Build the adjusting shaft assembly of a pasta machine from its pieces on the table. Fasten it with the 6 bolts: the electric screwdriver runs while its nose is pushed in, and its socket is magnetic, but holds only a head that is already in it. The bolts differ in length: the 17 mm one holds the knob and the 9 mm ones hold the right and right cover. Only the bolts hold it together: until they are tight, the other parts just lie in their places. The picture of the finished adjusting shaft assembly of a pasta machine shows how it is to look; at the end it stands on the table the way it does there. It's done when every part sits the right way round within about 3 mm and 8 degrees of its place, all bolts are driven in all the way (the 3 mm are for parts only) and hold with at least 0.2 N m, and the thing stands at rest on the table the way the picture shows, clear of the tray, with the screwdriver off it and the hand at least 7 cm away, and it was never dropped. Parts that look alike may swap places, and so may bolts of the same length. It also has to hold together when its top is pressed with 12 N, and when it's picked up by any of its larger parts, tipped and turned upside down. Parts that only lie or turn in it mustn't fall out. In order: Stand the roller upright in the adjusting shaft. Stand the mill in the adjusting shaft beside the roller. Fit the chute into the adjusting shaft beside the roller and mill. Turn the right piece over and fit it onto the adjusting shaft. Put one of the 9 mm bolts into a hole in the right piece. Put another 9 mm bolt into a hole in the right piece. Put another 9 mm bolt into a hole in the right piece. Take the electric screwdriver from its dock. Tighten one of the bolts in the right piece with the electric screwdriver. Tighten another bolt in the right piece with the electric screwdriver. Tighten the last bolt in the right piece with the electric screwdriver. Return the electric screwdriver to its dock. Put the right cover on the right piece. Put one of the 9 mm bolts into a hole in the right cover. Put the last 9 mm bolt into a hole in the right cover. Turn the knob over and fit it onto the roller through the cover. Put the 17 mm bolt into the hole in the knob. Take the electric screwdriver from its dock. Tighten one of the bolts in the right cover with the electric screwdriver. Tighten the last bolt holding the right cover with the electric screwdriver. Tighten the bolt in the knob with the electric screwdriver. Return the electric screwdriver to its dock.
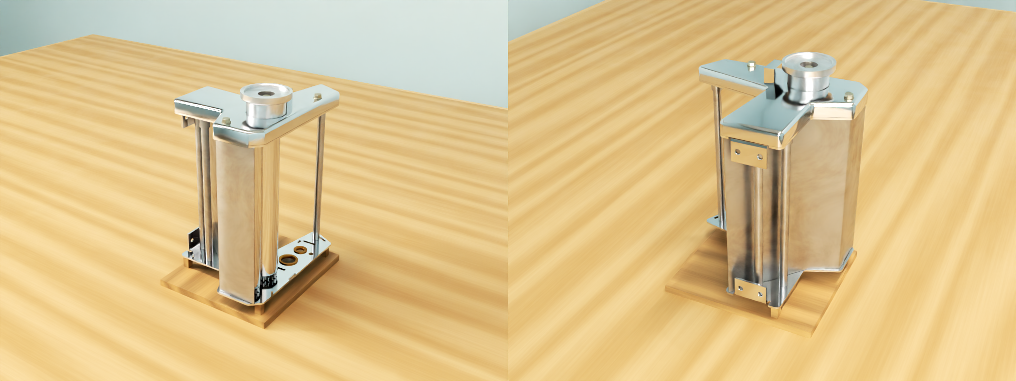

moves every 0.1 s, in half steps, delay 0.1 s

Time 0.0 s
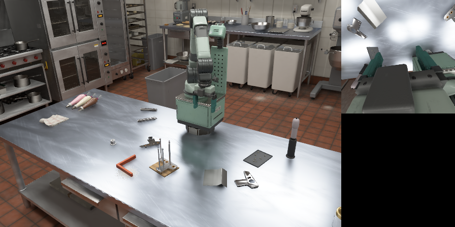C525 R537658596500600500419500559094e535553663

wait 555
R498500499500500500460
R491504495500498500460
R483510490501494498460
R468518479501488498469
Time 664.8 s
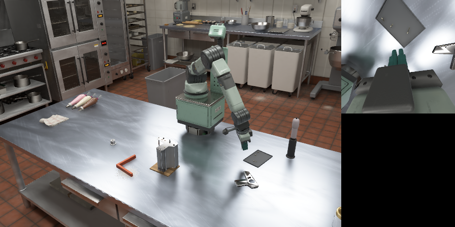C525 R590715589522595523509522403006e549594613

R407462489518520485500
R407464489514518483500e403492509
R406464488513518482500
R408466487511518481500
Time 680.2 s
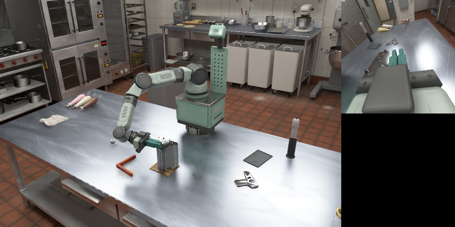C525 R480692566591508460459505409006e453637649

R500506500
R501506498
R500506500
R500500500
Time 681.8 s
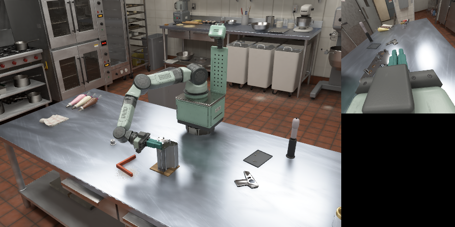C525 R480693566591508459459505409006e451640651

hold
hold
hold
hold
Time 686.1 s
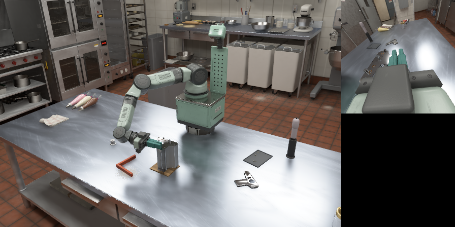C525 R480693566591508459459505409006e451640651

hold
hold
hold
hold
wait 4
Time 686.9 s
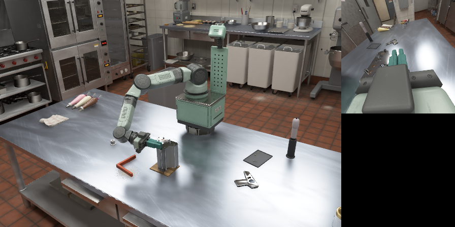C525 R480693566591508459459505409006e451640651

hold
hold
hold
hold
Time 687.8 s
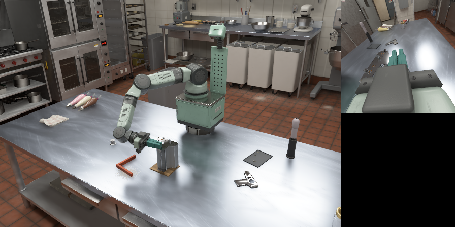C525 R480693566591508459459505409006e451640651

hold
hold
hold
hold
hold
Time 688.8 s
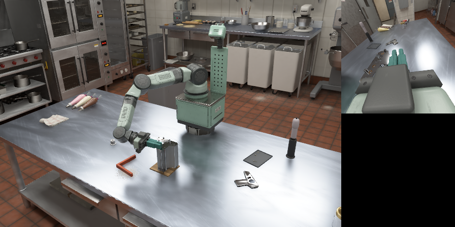C525 R480693566591508459459505409006e451640651

hold
hold
hold
hold
hold
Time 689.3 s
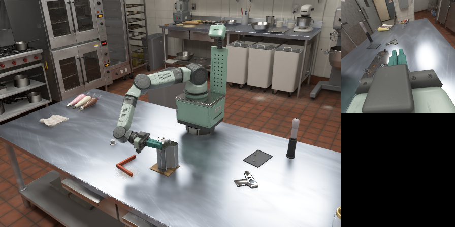C525 R480693566591508459459505409006e451640651

hold
hold
hold
hold
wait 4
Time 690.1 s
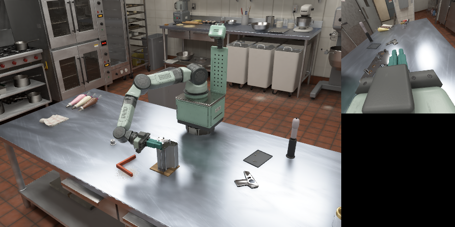C525 R480693566591508459459505409006e451640651

hold
hold
hold
hold
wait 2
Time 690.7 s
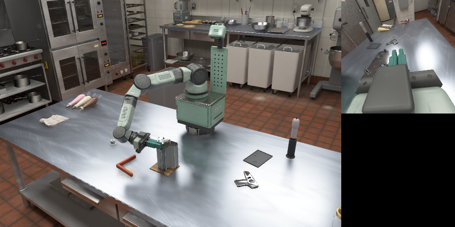C525 R480693566591508459459505409006e451640651

hold
hold
hold
hold
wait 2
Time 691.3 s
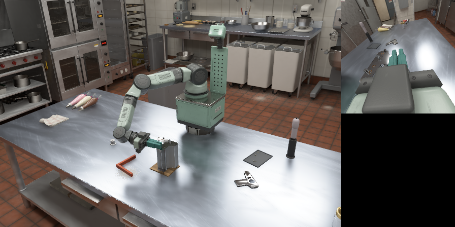C525 R480693566591508459459505409006e451640651

hold
hold
hold
hold
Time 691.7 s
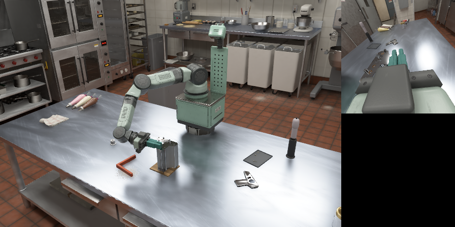C525 R480693566591508459459505409006e451640651

hold
hold
hold
hold
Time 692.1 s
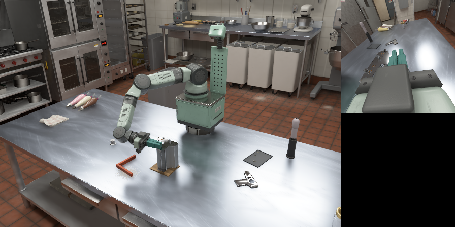C525 R480693566591508459459505409006e451640651

hold
hold
hold
hold
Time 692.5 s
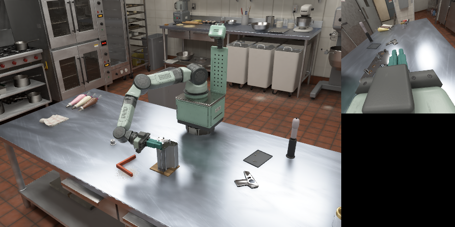C525 R480693566591508459459505409006e451640651

hold
hold
hold
hold
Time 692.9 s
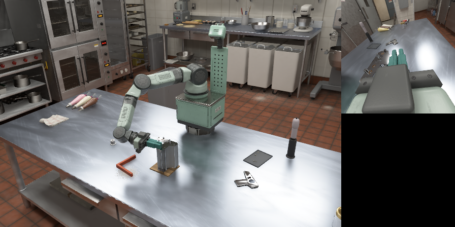C525 R480693566591508459459505409006e451640651

hold
hold
hold
hold
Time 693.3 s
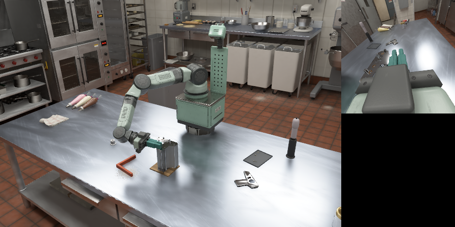C525 R480693566591508459459505409006e451640651

hold
hold
hold
hold
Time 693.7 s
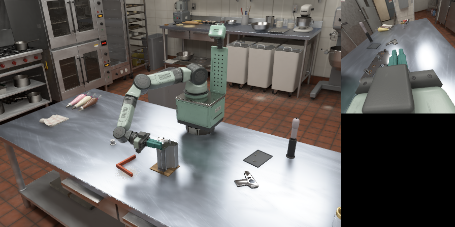C525 R480693566591508459459505409006e451640651

hold
hold
hold
hold
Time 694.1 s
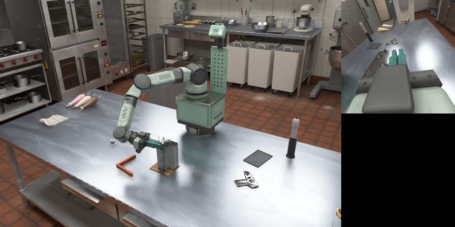C525 R480693566591508459459505409006e451640651

hold
hold
hold
hold
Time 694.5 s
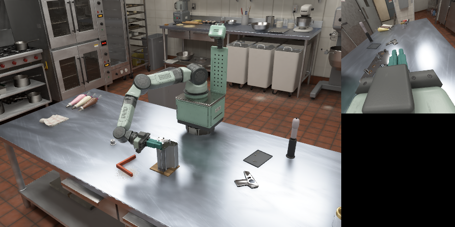C525 R480693566591508459459505409006e451640651

hold
hold
hold
hold
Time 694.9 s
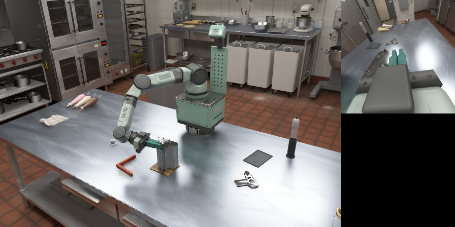C525 R480693566591508459459505409006e451640651

hold
hold
hold
hold
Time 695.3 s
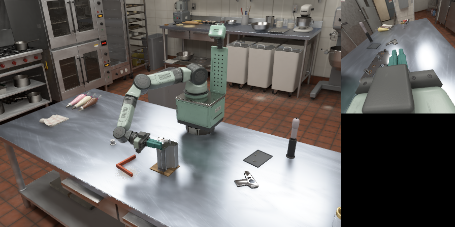C525 R480693566591508459459505409006e451640651

hold
hold
hold
hold
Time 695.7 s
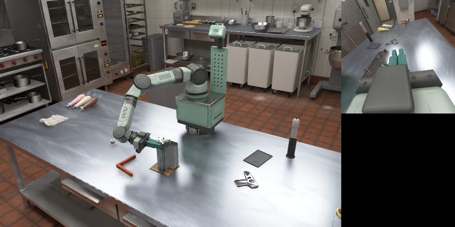C525 R480693566591508459459505409006e451640651

hold
hold
hold
hold
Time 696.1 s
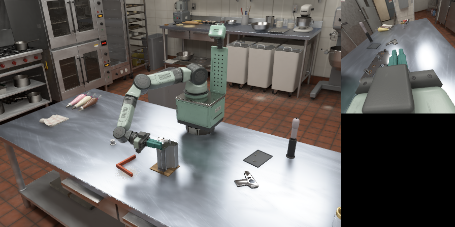C525 R480693566591508459459505409006e451640651

hold
hold
hold
hold
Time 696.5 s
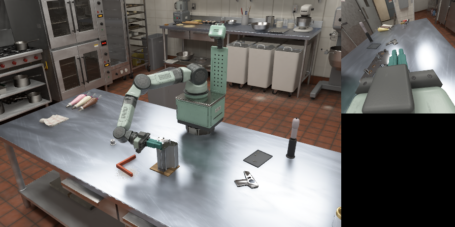C525 R480693566591508459459505409006e451640651

hold
hold
hold
hold
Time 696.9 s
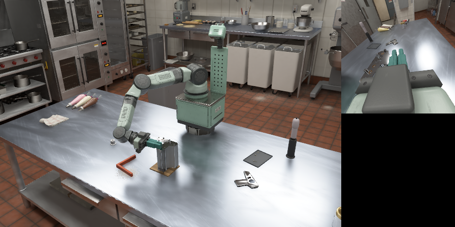C525 R480693566591508459459505409006e451640651

hold
hold
hold
hold
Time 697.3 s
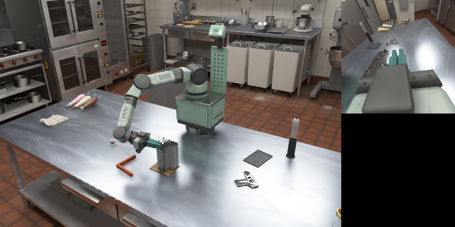C525 R480693566591508459459505409006e451640651

hold
hold
hold
hold
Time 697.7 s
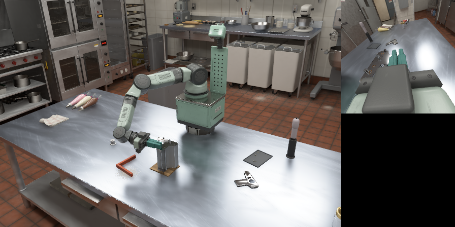C525 R480693566591508459459505409006e451640651

hold
hold
hold
hold
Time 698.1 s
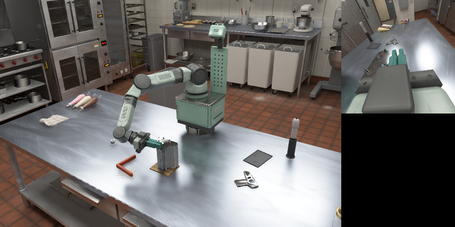C525 R480693566591508459459505409006e451640651

hold
hold
hold
hold
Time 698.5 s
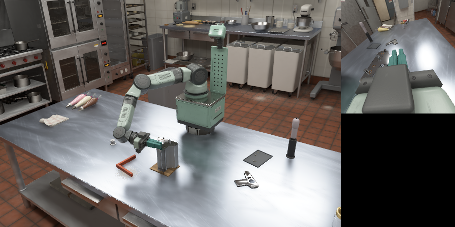C525 R480693566591508459459505409006e451640651

hold
hold
hold
hold
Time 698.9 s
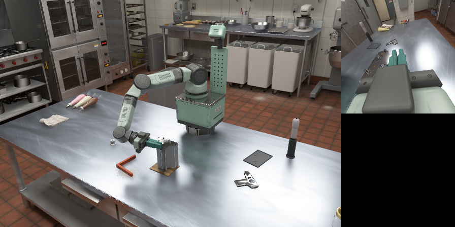C525 R480693566591508459459505409006e451640651

hold
hold
R500500500500500500514
R500500500500500500504
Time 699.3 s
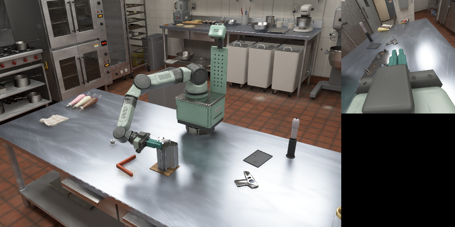C525 R480693566591508459459505409006e451640651

hold
R500498500
R497496501
R494488503
R487478506500500500540
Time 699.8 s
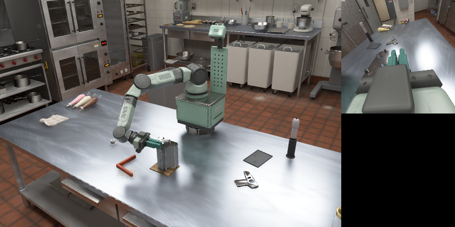C525 R480692566591508459459505409010e451640651

R491470511502498501540
R502466513505494503540
R523468516512488507540
R547476518517482510530
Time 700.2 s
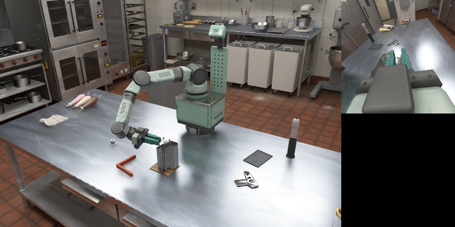C525 R479686568592510461461506408026e451634653

R568484518521478512500
R580492518520476514500
R587494517521476516500
R590494517522476517500
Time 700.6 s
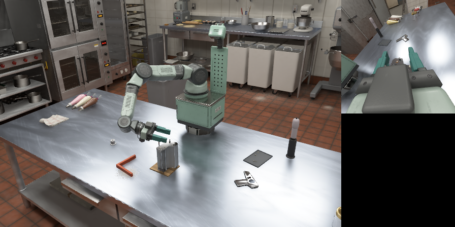C525 R492683572595522478474517405056e455622649

R591496518521476519500
R591496518519476523500
R589496518518478524500
R590494519517478523500
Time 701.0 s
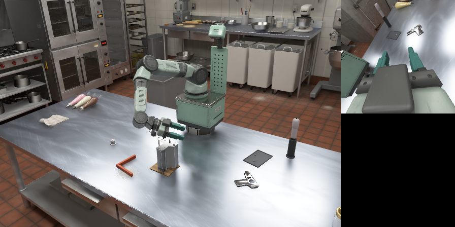C525 R512682576592538500488529405056e464609641

R597492519516478525500
R596492518515480527500
R597492516512480528500
R592494516510480527500
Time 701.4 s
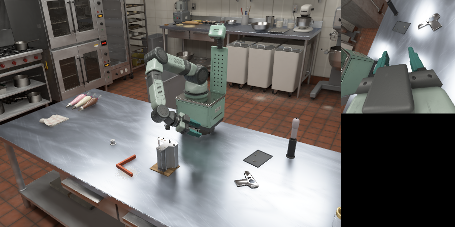C525 R533680581582554519496539408056e479597632

R597492516507482527500
R597494516506484529500
R595494515504484530500
R595492515500484528500
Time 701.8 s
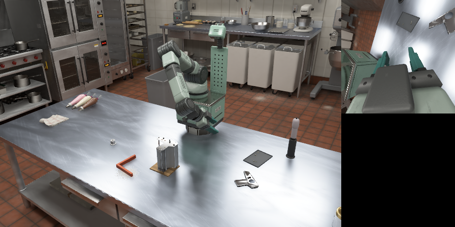C525 R554679584565568533500544410056e497587626

R596492513498484527500
R593492511497486526500
R598490510494488527500
R595492511492488526500
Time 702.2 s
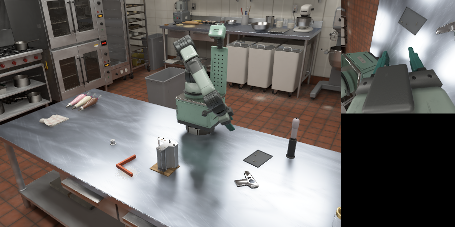C525 R575677588545580539501543410056e517581622

R594490510490488522500
R593490507488490521500
R595490508488490521500
R597490512486490520500
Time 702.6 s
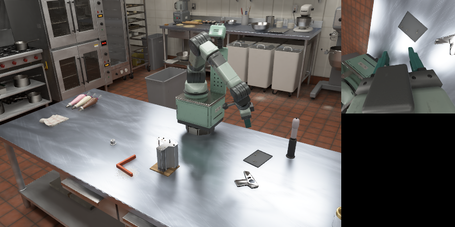C525 R595675590527589536502537407056e537579623

R595492511483490518500
R597490507481490517500
R600490506480492514500
R596490506480492511500
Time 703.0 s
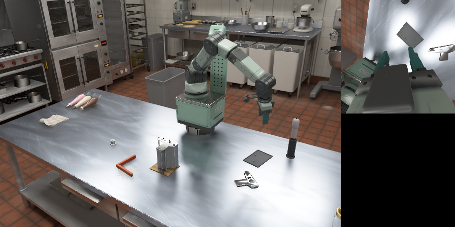C525 R617673592511596526505526404056e557580626

R599490508479492509500
R597488507480492507500
R589490505480492507500
R579492506482494503500
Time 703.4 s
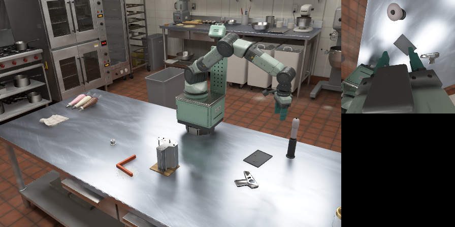C525 R638670593503599512509512401056e574584630

R562494505486496501500
R539496504490498501500
R520500502
R507500500
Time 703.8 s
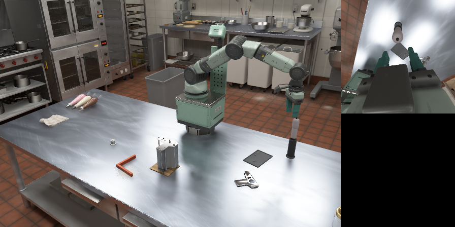C525 R652669595500600501512501401056e585588634

R501500498498500499500
hold
hold
R499500502
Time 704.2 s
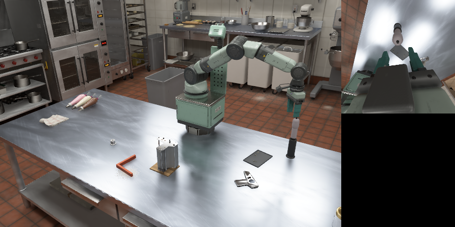C525 R653669595500600500512500401056e585588635

hold
hold
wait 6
R504502500
R510508499
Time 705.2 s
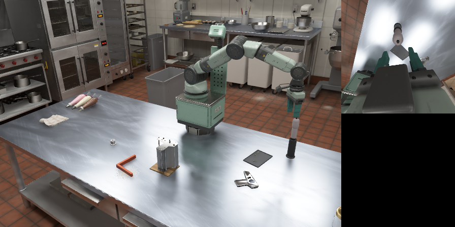C525 R653669595500600500512500401056e585588635

R514518499
R519526499
R522536499
R519542499
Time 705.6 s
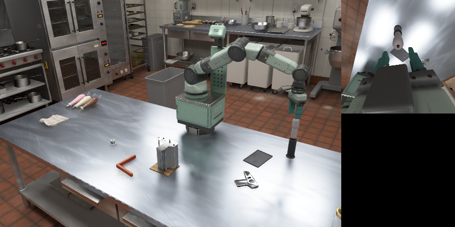C525 R656673595500600500512500401056e588592634

R513546501
R506548501
R500544500
R498540499
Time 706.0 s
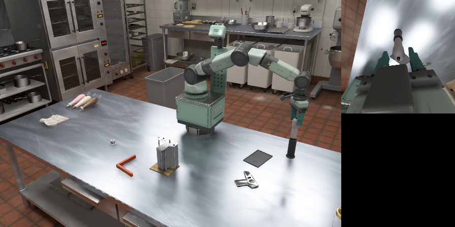C525 R659682595500600500512500401056e591598633

R498530499
R500518500
R500510500
hold
